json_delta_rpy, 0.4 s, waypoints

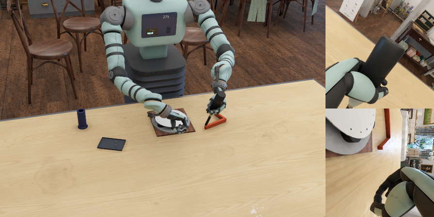R 614 -31 56, 62 15 -77, -23 97 1, 0, tips 15 33 90, 16 44 92, 5 36 59. L 728 33 243, 37 -88 -30, -76 -47 44, 0, tips 12 -37 103, 19 -50 103, 5 -42 103. Base. Camera 1899 -516 1050, -81 24 -53, 28 96 2

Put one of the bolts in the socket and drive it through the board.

{"right": {"position": {"x": 6.0, "y": 19.9, "z": -16.7}, "rotation": {"roll": 1.2, "pitch": -7.6, "yaw": 1.9}, "thumb": {"thumb_x": 0.0, "thumb_y": 1.0, "thumb_z": -0.7}, "index": {"index_x": 0.0, "index_y": -0.8, "index_z": -0.4}, "middle": {"middle_x": 0.0, "middle_y": 0.1, "middle_z": 0.2}}, "left": {"position": {"x": -2.0, "y": -45.6, "z": -17.3}, "rotation": {"roll": -0.1, "pitch": 5.3, "yaw": 2.5}, "thumb": {"thumb_x": 0.2, "thumb_y": -9.5, "thumb_z": -3.6}, "index": {"index_x": -0.3, "index_y": 2.5, "index_z": -0.3}, "middle": {"middle_x": -0.3, "middle_y": 3.2, "middle_z": -1.2}}}
